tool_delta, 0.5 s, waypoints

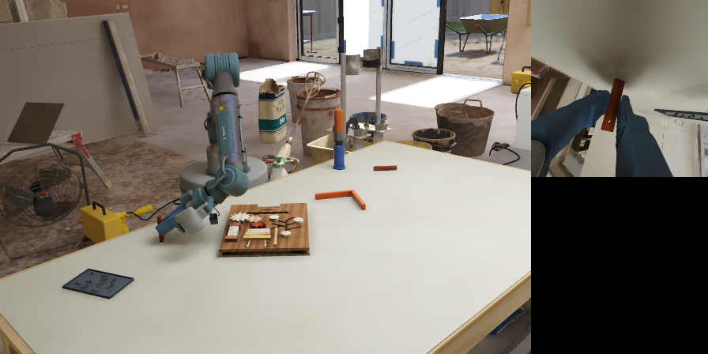R -326 670 1481, -84 54 0, 0 0 -100, 16. Base. Camera 713, -2 34 94, 100 5 0

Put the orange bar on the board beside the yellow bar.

R474505468497518501495 B500501500
